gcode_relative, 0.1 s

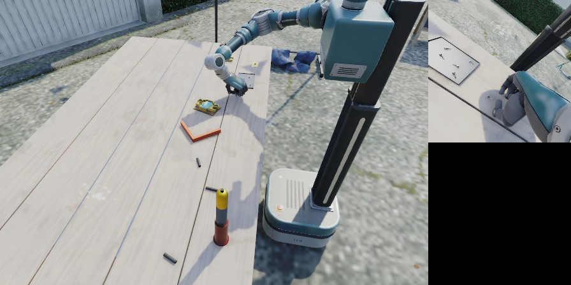R 425 -134 782, 1 -14 -99, -100 -10 0, 5, tips 17 32 106, 18 62 108, 7 44 74, -10 40 66, -21 39 60. Base. Camera 310 1013 1538, 14 -71 -69, -98 -19 -1

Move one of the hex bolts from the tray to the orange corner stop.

G91 G1 X0.2 Y-1.2 Z-2.4 A0.0 B0.0 C0.0 S5.2
